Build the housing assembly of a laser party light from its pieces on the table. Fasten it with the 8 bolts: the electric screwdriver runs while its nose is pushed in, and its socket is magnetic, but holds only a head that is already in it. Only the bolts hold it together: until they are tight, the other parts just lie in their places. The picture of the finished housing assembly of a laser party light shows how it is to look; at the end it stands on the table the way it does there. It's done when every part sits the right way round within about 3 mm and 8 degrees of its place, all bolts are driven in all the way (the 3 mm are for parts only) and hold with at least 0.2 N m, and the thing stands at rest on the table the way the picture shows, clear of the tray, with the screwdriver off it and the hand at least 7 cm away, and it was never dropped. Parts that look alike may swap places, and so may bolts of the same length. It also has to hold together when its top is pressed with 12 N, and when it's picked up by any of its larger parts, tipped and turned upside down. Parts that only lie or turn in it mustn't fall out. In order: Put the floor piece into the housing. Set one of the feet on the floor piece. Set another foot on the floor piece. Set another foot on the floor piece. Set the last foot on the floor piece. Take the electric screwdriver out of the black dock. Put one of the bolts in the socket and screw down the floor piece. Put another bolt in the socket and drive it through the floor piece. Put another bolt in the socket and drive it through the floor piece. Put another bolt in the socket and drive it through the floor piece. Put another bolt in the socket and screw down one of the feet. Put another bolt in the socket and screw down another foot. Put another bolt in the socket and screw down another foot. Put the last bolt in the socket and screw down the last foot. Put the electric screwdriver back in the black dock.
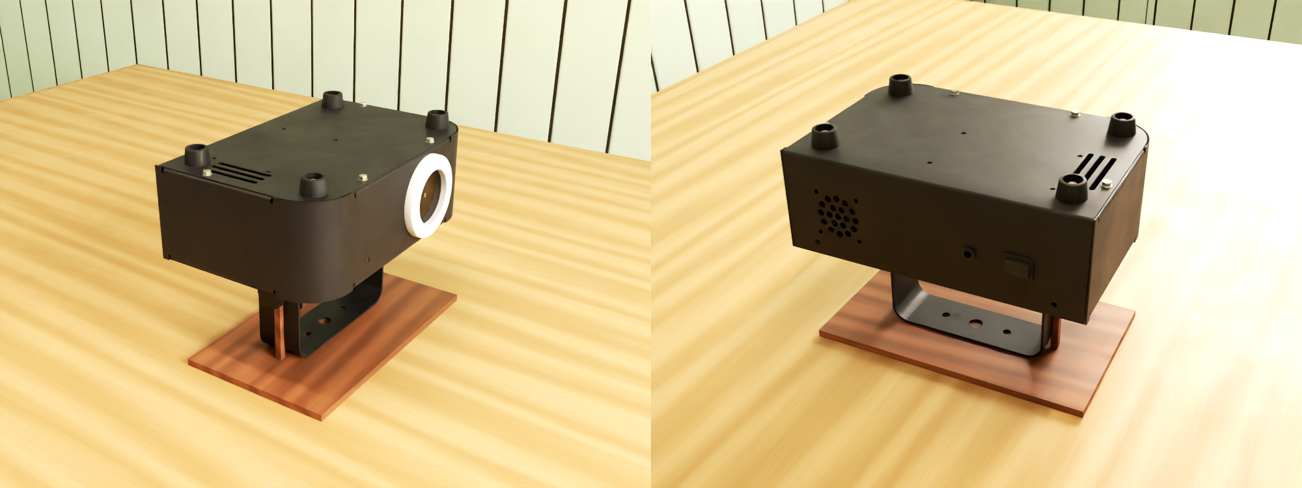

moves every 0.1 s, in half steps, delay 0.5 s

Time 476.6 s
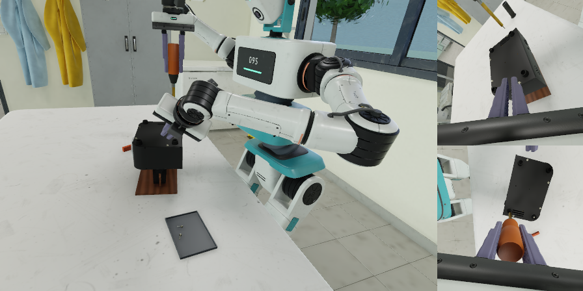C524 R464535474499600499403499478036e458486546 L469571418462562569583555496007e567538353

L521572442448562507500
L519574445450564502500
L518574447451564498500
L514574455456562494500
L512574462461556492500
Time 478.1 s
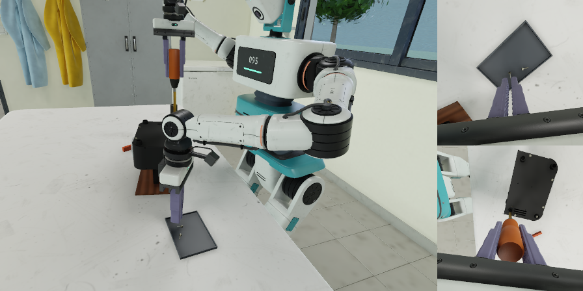C524 R464538475500600499403500478036e457488548 L480616385496600501483500401007e551538358

hold
hold
hold
hold
hold
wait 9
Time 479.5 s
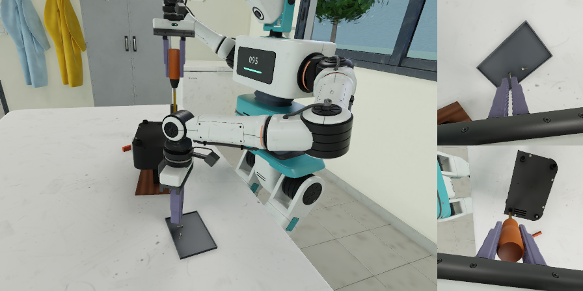C524 R464538475500600499402500478036e457488548 L480616385496600501483500401007e551538358

hold
hold
hold
hold
hold
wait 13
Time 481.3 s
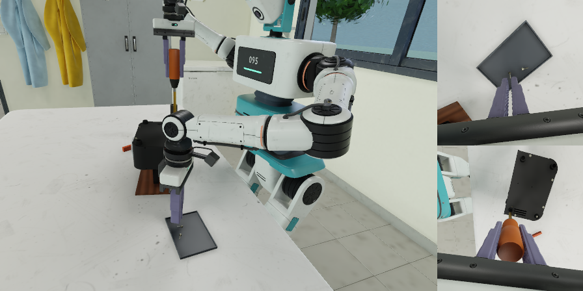C524 R464538475500600499403500478036e457488548 L480616385496600501483500401007e551538358

hold
hold
hold
hold
hold
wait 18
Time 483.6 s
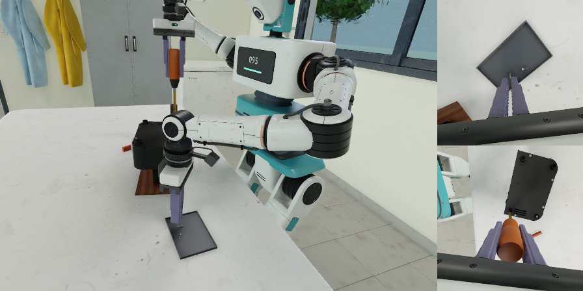C524 R464538475500600499403500478036e457488548 L480616385496600501483500401007e551538358

hold
hold
hold
hold
hold
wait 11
